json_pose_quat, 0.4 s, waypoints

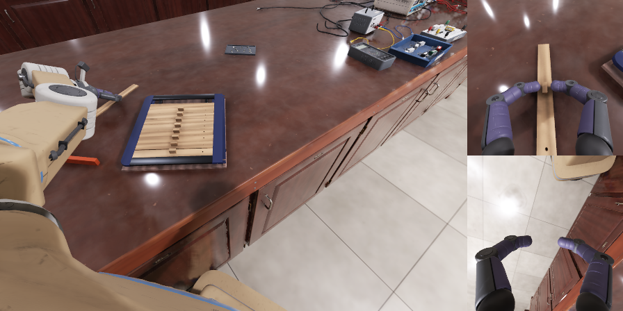R 414 -366 175, 0 0 -100, 17 99 0, 39, tips 0 -28 130, 0 27 131. L 482 729 17, 79 2 -62, 3 -100 0, 15, tips 0 17 130, 0 -15 130. Base. Head 28 50. Camera 106 37 463, 56 30 -77, 47 -88 0
{"right": {"position": [0.414, -0.366, 0.175], "rotation": [0.000, 0.084, 0.996, 0.001], "gripper": 0.039, "thumb": [0.000, -0.028, 0.130], "index": [0.000, 0.027, 0.131]}, "left": {"position": [0.482, 0.729, 0.017], "rotation": [0.006, -0.899, -0.017, -0.437], "gripper": 0.015, "thumb": [0.000, 0.017, 0.130], "index": [0.000, -0.015, 0.130]}, "base": [0.000, 0.000, 0.000], "head": [0.489, 0.874]}

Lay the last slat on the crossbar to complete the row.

{"right": {"position": [0.414, -0.366, 0.174], "rotation": [0.001, 0.085, 0.996, 0.002]}, "left": {"position": [0.483, 0.730, 0.007], "rotation": [0.008, -0.899, -0.018, -0.437]}}
